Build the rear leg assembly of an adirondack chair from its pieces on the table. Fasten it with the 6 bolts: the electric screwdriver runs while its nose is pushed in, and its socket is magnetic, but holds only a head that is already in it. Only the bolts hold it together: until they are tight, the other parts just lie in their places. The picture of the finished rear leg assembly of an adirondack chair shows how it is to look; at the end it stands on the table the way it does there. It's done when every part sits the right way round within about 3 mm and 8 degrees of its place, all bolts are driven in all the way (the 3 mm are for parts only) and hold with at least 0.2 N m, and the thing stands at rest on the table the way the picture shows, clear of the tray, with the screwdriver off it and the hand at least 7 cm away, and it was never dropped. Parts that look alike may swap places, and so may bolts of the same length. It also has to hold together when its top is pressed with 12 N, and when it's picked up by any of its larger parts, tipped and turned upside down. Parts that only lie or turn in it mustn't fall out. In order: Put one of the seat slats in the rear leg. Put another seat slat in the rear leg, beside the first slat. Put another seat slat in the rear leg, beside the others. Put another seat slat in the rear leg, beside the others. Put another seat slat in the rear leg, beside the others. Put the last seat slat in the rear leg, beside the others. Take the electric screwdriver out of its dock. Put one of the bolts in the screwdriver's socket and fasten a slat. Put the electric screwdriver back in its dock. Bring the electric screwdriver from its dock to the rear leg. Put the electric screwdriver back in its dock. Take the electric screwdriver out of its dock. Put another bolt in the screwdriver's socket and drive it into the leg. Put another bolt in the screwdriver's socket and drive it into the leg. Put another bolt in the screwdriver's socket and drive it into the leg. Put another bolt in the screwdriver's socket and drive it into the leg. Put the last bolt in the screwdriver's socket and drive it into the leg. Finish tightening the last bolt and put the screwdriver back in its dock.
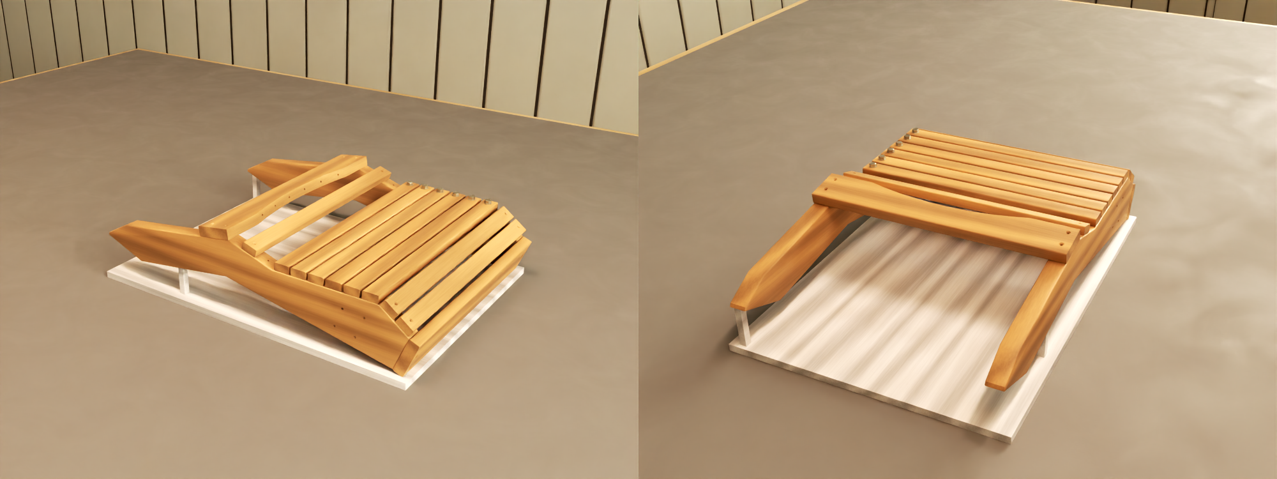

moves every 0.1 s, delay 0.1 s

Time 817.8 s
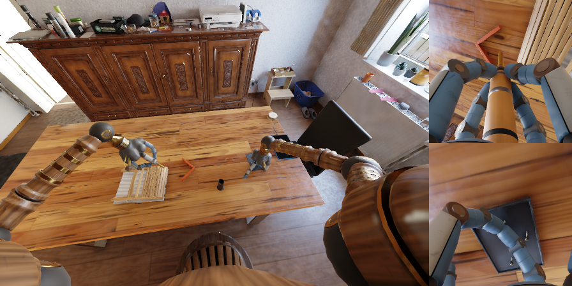C552 R580746390501600500435500576000t500493662i633500668m500507662r367500667e633624316 L418677359535593511457526414024t500521678i521500678m500478678r477500678e345621258

R500485505t500502498i492500505m500496497r508500505 L544473478497493502500e503496519
R501490504 L545474477498494502500
R500495502i499500501r501500501 L545473477498493502500
R500498500i502500499r498500499 L546472477498493502500
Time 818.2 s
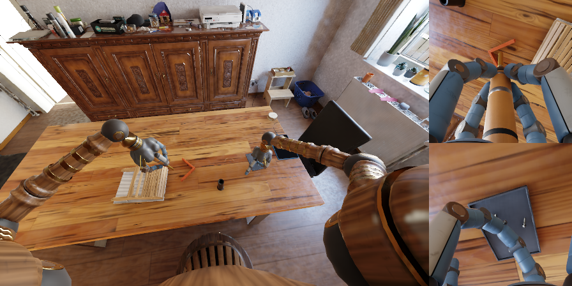C552 R580740393501600500435500576000t500492662i624500673m500507662r375500673e634621317 L437666349530595511465522409023t500521678i521500678m500478678r477500678e346620265

Ri503500498r497500498 L545473478498493503500
Ri503500498 L543474480499494503500e516492543
Rr498500499 L535479484499495502500
L524485489499497501500
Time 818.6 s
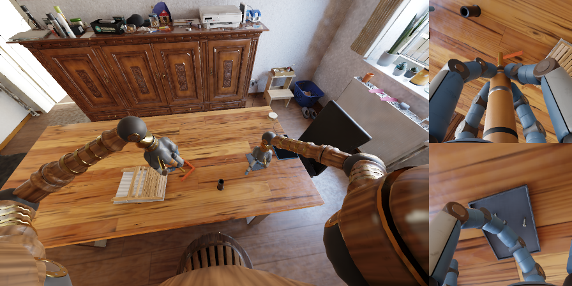C552 R580741393501600500435500576000t500493662i628500671m500507662r373500671e634621317 L456654341524596513474519405023t500521678i521501678m500478678r478499678e352618282

L512492493499498500500
hold
Rm500497498 Lr530500481
L498499499500501499500
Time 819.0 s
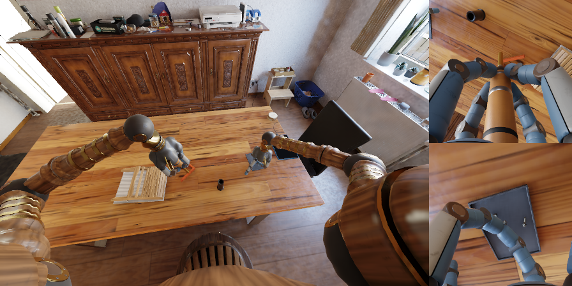C552 R580741393501600500435500576000t500493662i628500671m500507662r371500671e634621317 L461652339523597512477518404023t500521678i521501678m500478678r478499678e355617289

L499499499
hold
Li471499481
Lr530501482
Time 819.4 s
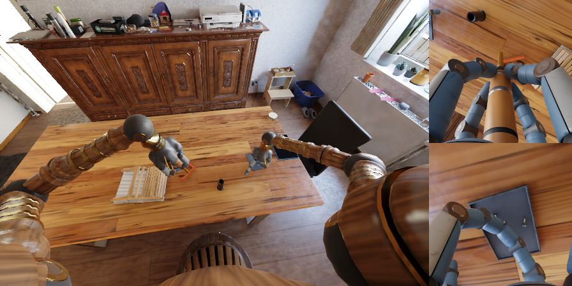C552 R580741393501600500435500576000t500493662i628500671m500506662r371500671e634621317 L461652339523596512476518404023t500521678i521501678m500478678r478499678e355617288

hold
Lr530501481
hold
Rt500502499 Lt499479488
Lt499479488
hold
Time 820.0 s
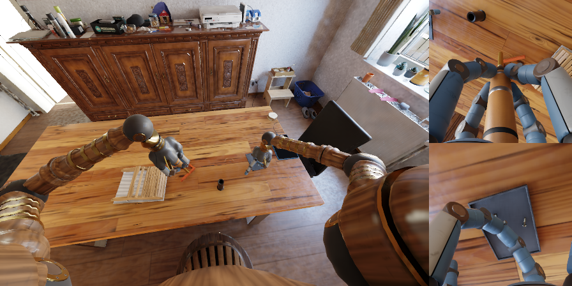C552 R580741393501600500435500576000t500493662i628500671m500506662r371500671e634621317 L461652339523596512476518404023t500521678i521500678m500478678r478500678e355617288

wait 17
Lt499479487
Lt499479487i471499481
hold
Lr530501481
hold
hold
hold
hold
Lt499479487
Lt499479487
Lt499479487
Lt499479487
Lt499479487
Lt499479487
Lt499479487
Lt499479487
Lt499479487
Lt499479487
Lt499479487
Lt499479487
Lt499479487
Lt499479487
Lt499479487
Lt499479487r530502481
Lt499479487
Lt499479487
Lt499479487r530501481
